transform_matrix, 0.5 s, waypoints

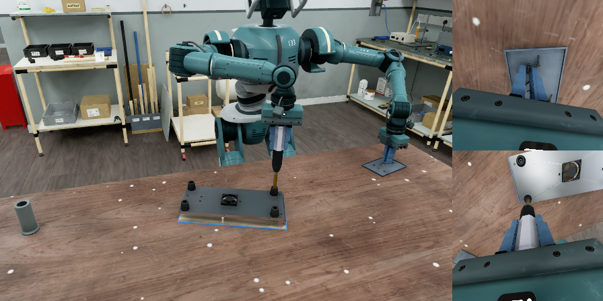R 499 -146 215, 0 -1 -100, -35 -94 0, 29. L 376 397 15, 0 1 -100, 100 -4 0, 9. Base. Camera 1293 -551 656, -85 26 -47, 29 96 1
right matrix: 0.938 -0.347 0.003 0.499 -0.347 -0.938 -0.005 -0.146 0.005 0.004 -1.000 0.215; gripper: 0.029
left matrix: 0.036 0.999 0.003 0.376 0.999 -0.036 0.007 0.397 0.007 0.003 -1.000 0.015; gripper: 0.009
base: 0.000 0.000 0.000

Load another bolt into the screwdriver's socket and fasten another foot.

right matrix: 0.938 -0.348 0.002 0.499 -0.348 -0.938 -0.003 -0.146 0.003 0.003 -1.000 0.210; gripper: 0.000
left matrix: 0.028 1.000 0.003 0.376 1.000 -0.028 0.007 0.396 0.007 0.003 -1.000 0.014; gripper: 0.000
